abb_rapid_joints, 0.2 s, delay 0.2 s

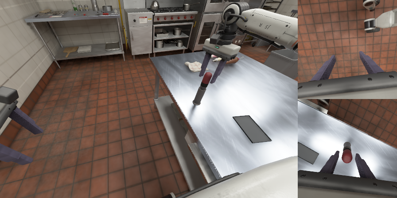R joints 105 59 -98 72 -84 97 -91, 514 -454 187, 0 0 -100, 98 22 0, 58. L joints 81 60 -67 116 -87 106 -34, 399 272 169, 0 0 -100, -100 -1 0, 86. Torso joints 302. Base. Head -18 45. Camera 147 -25 514, 67 -22 -71, -31 -95 0
T_ROB_R: MoveAbsJ [104.5,59.4,-97.8,71.7,-84.4,96.8,-90.7], vmax, fine, tool0;
T_ROB_R: g_MoveTo 57.6;
T_ROB_L: MoveAbsJ [80.7,59.8,-67.1,116.3,-87.4,105.5,-33.9], vmax, fine, tool0;
T_ROB_L: g_MoveTo 85.8;
Set_torso [302.3];
Set_base [0.0,0.0,0.0];
Set_head [-18.1,45.0];

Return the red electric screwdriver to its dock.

T_ROB_R: MoveAbsJ [108.9,57.4,-95.8,68.4,-84.1,103.3,-91.6], vmax, fine, tool0;
T_ROB_L: MoveAbsJ [80.7,59.8,-67.1,116.2,-87.4,105.5,-33.9], vmax, fine, tool0;
Set_base [-0.1,0.0,0.0];
